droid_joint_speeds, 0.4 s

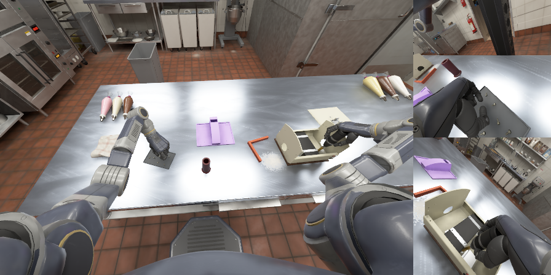R joints 59 59 9 43 32 -99 -77, 432 -620 146, 0 7 -100, 94 34 3, 27, tips 15 28 124, 23 70 125, 6 70 124, -10 43 56, -22 42 51. L joints 19 49 -32 41 51 -115 -118, 470 210 29, -15 10 -98, 62 78 -2, 3, tips 18 -34 106, 18 -60 108, 6 -44 74, -10 -40 66, -21 -39 60. Torso joints 581. Base. Camera 108 -8 673, 59 -4 -80, -7 -100 0

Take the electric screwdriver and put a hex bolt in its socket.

[-0.01, -0.04, -0.02, -0.01, -0.03, 0.07, -0.03, 0.87, 0.000, 0.000, 0.000, 0.000, 0.000, 0.000, 0.000, 0.000, 0.000, 0.000, 0.000, 0.000, 0.000, 0.000, 0.000, -0.01, 0.00, 0.00, -0.01, 0.00, 0.00, 0.00, 0.97, 0.000, 0.000, 0.000, 0.000, 0.000, 0.000, 0.000, 0.000, 0.000, 0.000, 0.000, 0.000, 0.000, 0.000, 0.000, 0.000, 0.000, 0.000, 0.000]
